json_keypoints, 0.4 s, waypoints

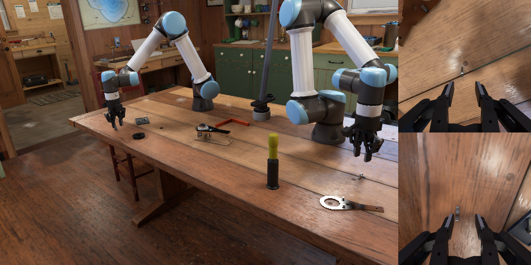R 611 -564 41, 0 0 -100, -99 -15 0, 41. L 330 662 104, 0 0 -100, -43 -90 0, 40. Camera 1416 995 641, -63 -68 -38, -71 70 -8
{"right": {"points": [610.9, -563.9, 161.5, 640.9, -559.0, 41.5, 581.1, -568.1, 41.4]}, "left": {"points": [330.2, 662.6, 224.3, 317.4, 634.9, 104.4, 343.6, 689.3, 104.3]}}

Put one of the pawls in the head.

{"right": {"points": [599.4, -565.5, 160.9, 629.5, -560.7, 41.0, 569.7, -569.7, 40.8]}, "left": {"points": [330.2, 662.7, 224.4, 317.3, 635.0, 104.4, 343.6, 689.4, 104.3]}}
